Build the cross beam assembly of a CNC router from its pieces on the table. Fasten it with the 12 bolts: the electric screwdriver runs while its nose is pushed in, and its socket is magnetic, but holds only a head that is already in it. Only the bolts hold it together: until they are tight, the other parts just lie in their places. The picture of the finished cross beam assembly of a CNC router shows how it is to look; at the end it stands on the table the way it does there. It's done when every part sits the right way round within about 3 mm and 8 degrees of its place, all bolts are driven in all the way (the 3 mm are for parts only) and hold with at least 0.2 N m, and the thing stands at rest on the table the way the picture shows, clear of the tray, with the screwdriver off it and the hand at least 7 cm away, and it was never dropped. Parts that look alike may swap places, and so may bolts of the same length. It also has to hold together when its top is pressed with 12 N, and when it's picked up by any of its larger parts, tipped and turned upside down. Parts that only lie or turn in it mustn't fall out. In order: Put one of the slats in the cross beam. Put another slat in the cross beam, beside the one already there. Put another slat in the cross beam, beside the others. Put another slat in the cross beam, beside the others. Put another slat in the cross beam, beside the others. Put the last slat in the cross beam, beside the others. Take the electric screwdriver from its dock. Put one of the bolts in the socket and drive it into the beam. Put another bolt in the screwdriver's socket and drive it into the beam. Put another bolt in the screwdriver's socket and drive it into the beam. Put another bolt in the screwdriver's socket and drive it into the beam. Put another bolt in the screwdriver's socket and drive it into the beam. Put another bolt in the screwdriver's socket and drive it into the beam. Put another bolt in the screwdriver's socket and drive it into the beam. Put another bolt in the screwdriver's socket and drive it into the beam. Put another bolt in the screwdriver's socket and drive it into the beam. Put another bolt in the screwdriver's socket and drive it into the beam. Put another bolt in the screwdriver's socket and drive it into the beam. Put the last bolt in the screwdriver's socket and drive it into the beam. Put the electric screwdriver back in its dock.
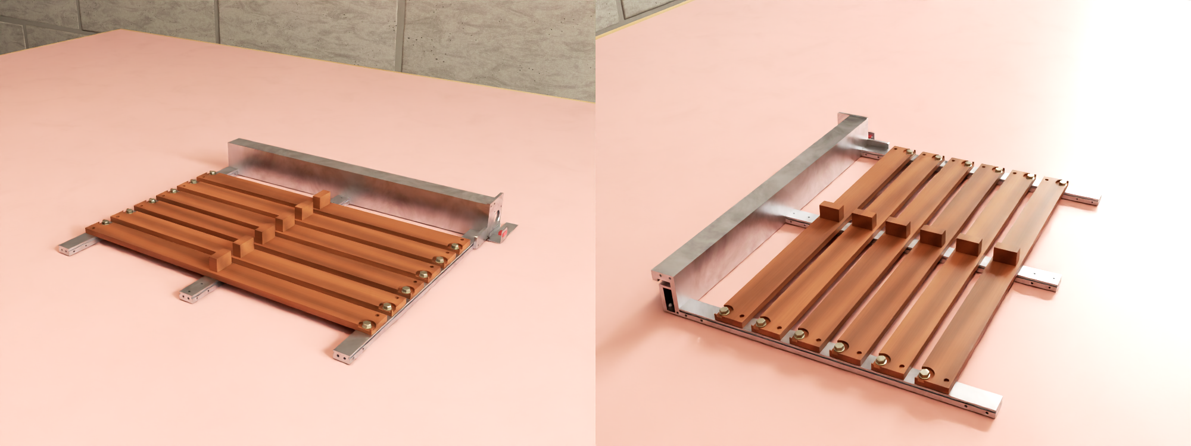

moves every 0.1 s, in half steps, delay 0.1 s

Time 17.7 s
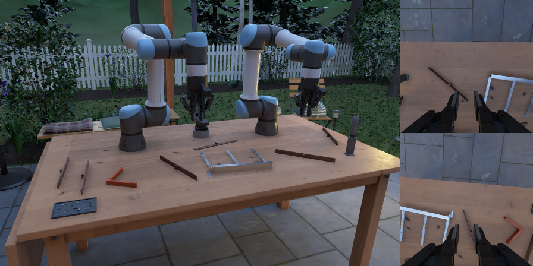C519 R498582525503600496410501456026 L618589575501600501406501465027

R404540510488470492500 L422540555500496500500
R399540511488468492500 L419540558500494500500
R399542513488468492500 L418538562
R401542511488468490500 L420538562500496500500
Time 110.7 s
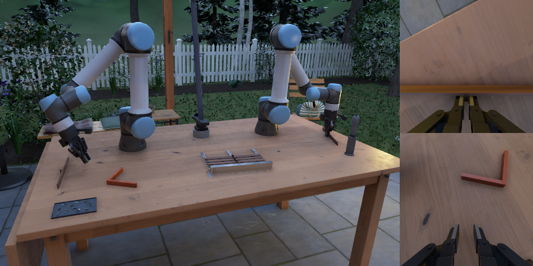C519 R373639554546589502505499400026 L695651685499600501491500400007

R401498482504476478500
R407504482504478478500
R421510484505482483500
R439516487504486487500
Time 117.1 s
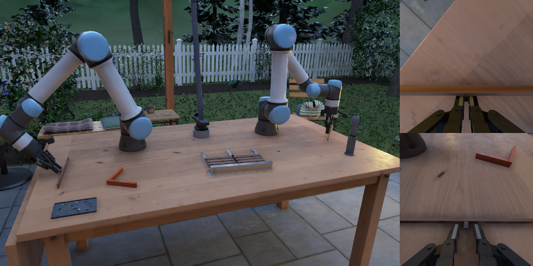C519 R344649550562576517527499404026 L695646685500600500449500414007

R500506500 L501498502500584500500
L499498502500586500500
L501498502500586500500
R502500501500500500474 L501500502500586500500
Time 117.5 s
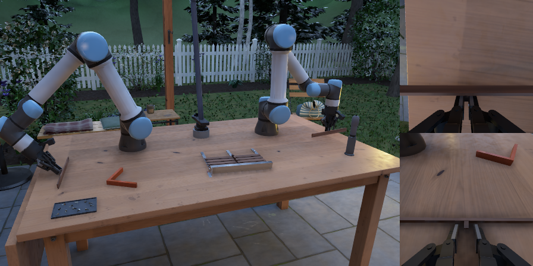C519 R345651550562577517527499404026 L695645686499600500407500462007

L501500502500586500500
L500500500501582498500
L499502502501578498500
L499508502500568500500
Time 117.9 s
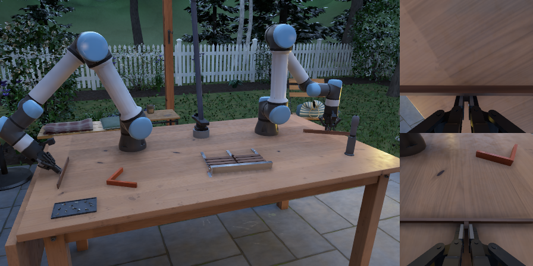C519 R345651550562577517527499404006 L696646686500600501403500524007

L499514502500552500500
L499516502500534500500
L500514500500518500500
L501512498500508500500
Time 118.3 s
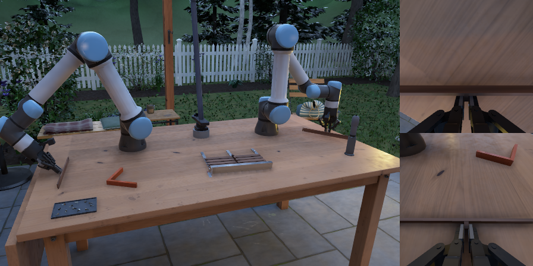C519 R345651550562577517527499404006 L696648686499600501417499556007

L502506501
L502502501
hold
hold
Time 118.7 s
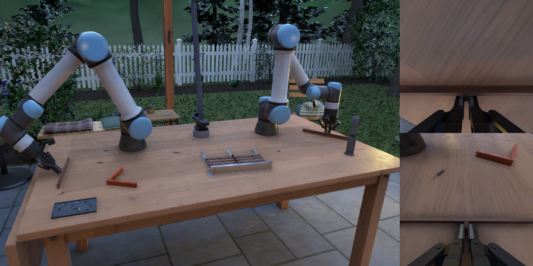C519 R345651550562577517527499404006 L696650686500600501418499557007

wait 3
L500502500
L499504502
L499504502
L500504500
L500504500
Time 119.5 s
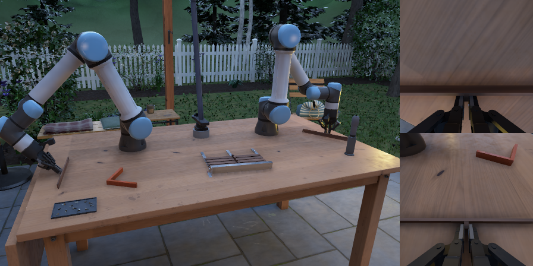C519 R345651550562577517527499404006 L696650687500600501418499557007

L500504500
L500504500
L500504500
L500504500
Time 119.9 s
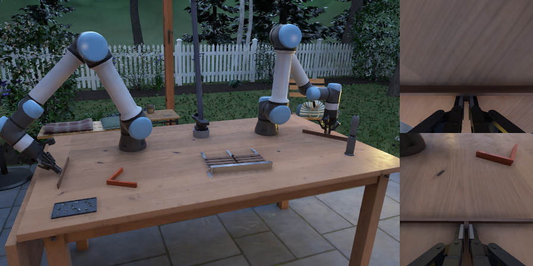C519 R345651550562577517527499404006 L696651686500600501418499557007

L500504500
L500500500
hold
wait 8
L500500500500500500519
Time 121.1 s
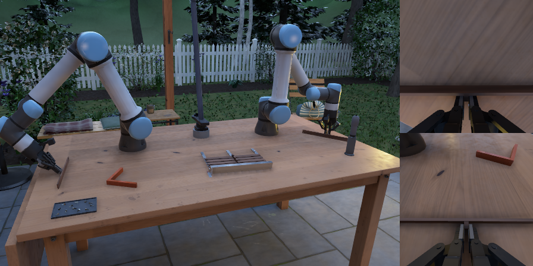C519 R345651550562577517527499404006 L696651686500600500418500557007

hold
hold
R500498500
hold
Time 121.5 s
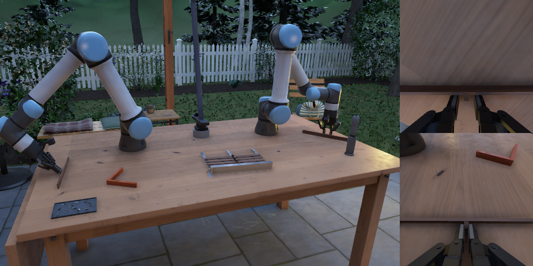C519 R345651550562577517527499404006 L696651686500600500418500557026

R500494500
R502490501
R502478501
R504468501
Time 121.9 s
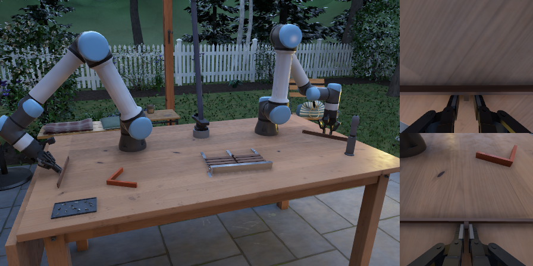C519 R345649550562577517527499404006 L696651686500600500418500557026

R513464504499496504500
R529464508498492506500 L498498499
R550470514497488512500 L498494499
R571482520496484515500 L500488500
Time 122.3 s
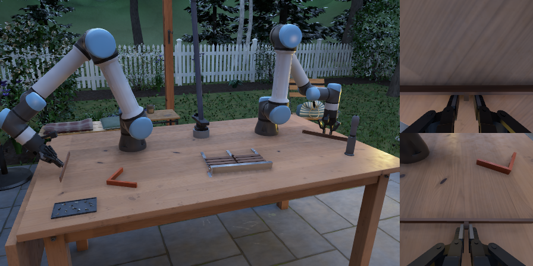C519 R348642551560578517529499404006 L696651686500600500418500557026

R588490527493480519500 L502478501499500502500
R599494533492478521500 L502466501495500505500
R603496534490478522500 L503462503484502512500
R603498532490478522500 L503464505471502521500
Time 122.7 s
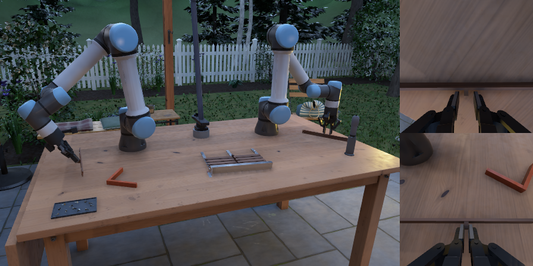C519 R366639557546586521542499409006 L696647687499600499418499557026

R601498531488476521500 L504472507458500530500
R604498530486476521500 L506480508447500539500
R604496530486478519500 L506492508445500538500
R602496529486478519500 L507500506453498532500
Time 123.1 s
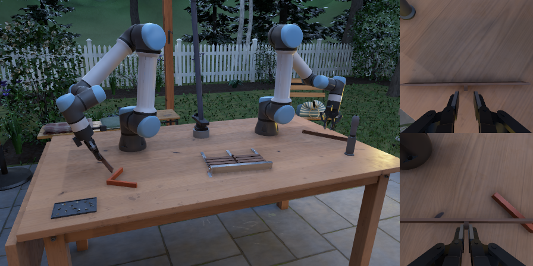C519 R389639564528594519558499419006 L697640688478593471419499558026

R604496530484476518500 L507508506466498526500
R604498530483476516500 L503510503479500515500
R604500530482478513500 L501508502
R606500530482478513500 L500504500
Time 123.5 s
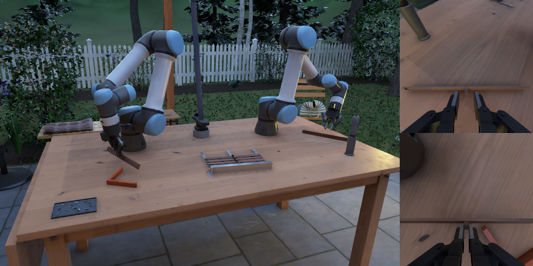C519 R412639570511599511571500430006 L697641689463578449418499558026

R604498530482476513500 L500502500499500502500
R604496528482476512500
R604496528481478509500
R606496530479476508500
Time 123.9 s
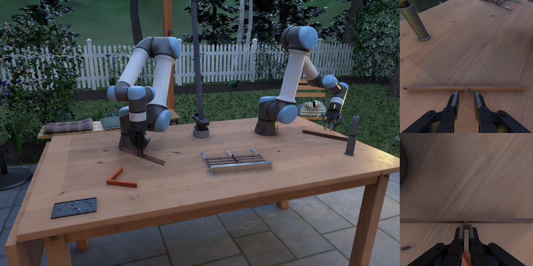C519 R434639577498600498583500444006 L698642689462577448418499558026

R606496530479476508500
R608498531479478508500
R608500531479478508500
R606500530479476508500
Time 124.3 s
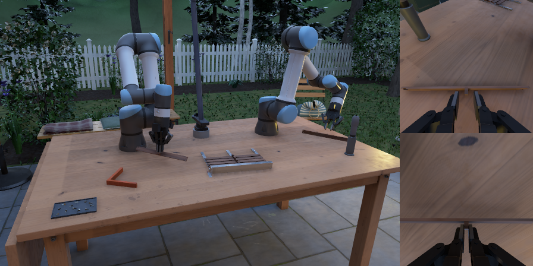C519 R457638584492598482591500459006 L698642689462577448418499558026

R606498530477476506500
R606498530478476504500
R608500529478476504500
R609500527476476504500
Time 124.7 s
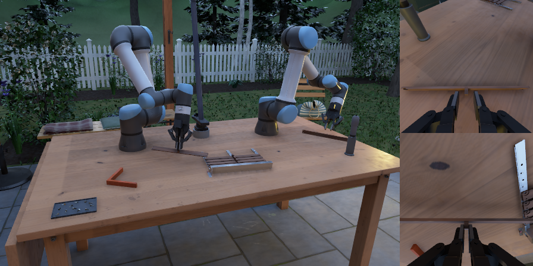C519 R479637591490593464597500475006 L698642689462577448419499558026

R609500527477476502500
R609498527477476500500
R609498527477476500500
R607500526477476500500
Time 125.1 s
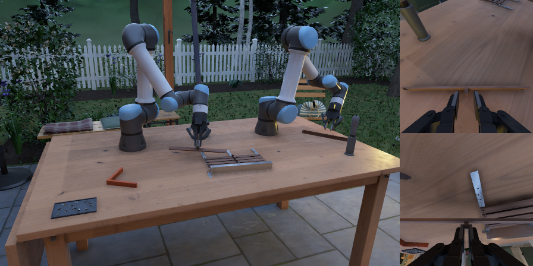C519 R502637597496585447600500492006 L698642689462577448418499558026

R605500524475476499500
R605500526476476497500
R599504524478478496500
R588512519482480497500
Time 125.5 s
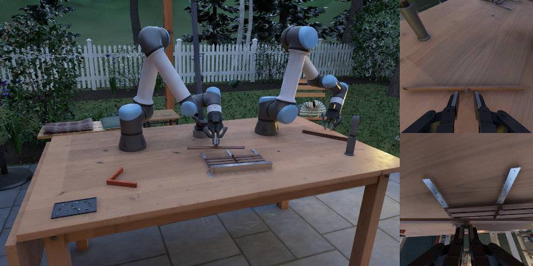C519 R525636604506574433600500509006 L698642689462577448418499558026

R569520514485484496500
R546526507488490497500
R525528501494494498500
R511522499
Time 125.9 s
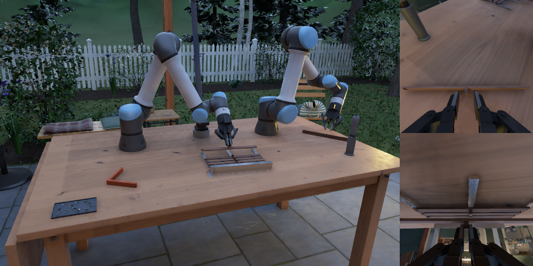C519 R540639607515566426598500520006 L698642689462577448418499558026

R503514497
hold
R499504498
R500502500
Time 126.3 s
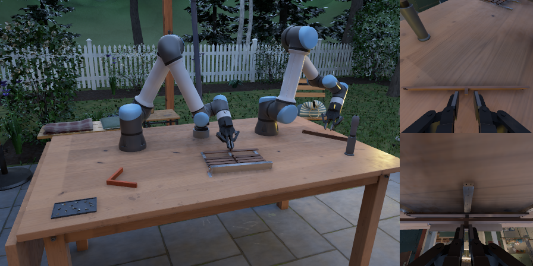C519 R541642607517565426598500522006 L698642689462577448418499558026

hold
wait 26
R500502500
R502506501
R502506501
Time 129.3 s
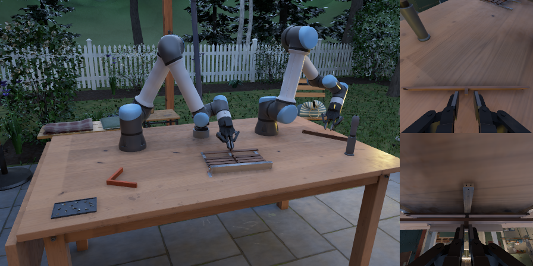C519 R541642607516565426598500521006 L698642689462577448418499558026

R502506501
R500508500
R501510498
R500510500
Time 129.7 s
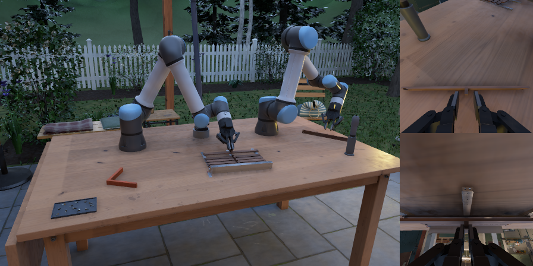C519 R541644607516565426598500521006 L698642689462577448418499558026

R500512500
R499510502
R500506500
R502504501
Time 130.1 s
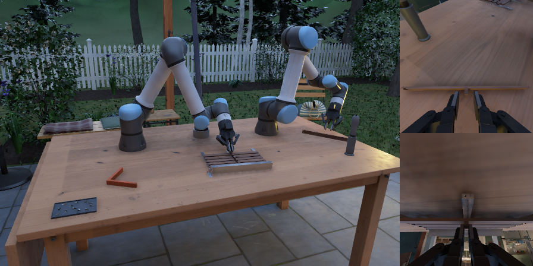C519 R541646607516565426598500521006 L698642689462577448418499558026

R500504500
R500504500
hold
R500504500
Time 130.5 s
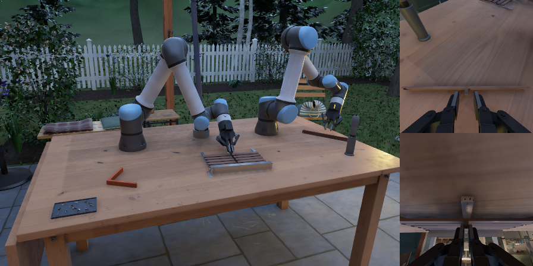C519 R542647607516565426598500521006 L698642689462577448418499558026

R500504500
R501506498
R501508498
R500500500
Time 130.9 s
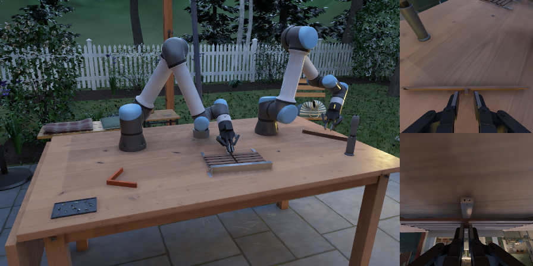C519 R542647607516565426598500521006 L698642689462577448418499558026

hold
hold
hold
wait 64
R501500498500500500519
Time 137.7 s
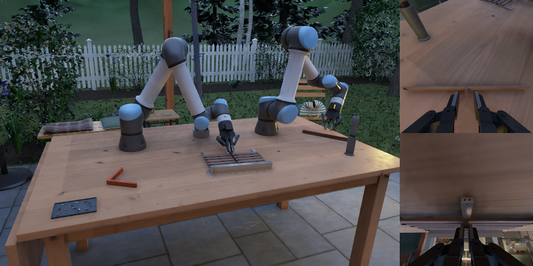C519 R542647607516565426598500521006 L698642689462577448418499558026

hold
hold
hold
L501502498
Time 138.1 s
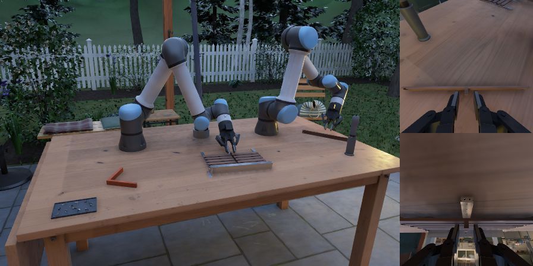C519 R542647607516565426598500521025 L698642689462577448418499558026

L501508498
L499514498
L497520497500498500500
L497524497
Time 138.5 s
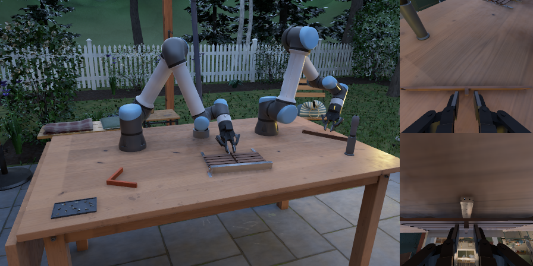C519 R542647607516565426598500521026 L697644688462577448418499558026

L497526497
R499498502 L499524496
R499492504 L499518496
R496484505 L499510498
